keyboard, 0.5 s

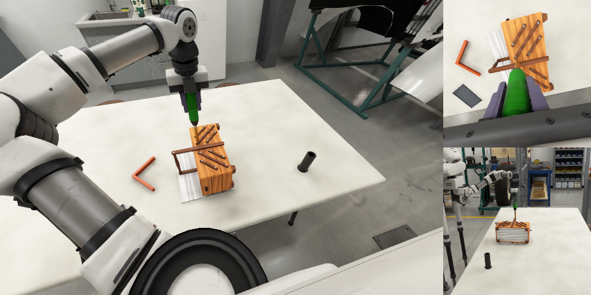R -96 329 459, 0 100 0, 97 0 26, 32. Base. Head -16 49. Camera 668, 0 76 65, 100 0 0

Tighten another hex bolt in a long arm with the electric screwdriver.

> a5 f4 w8 x10
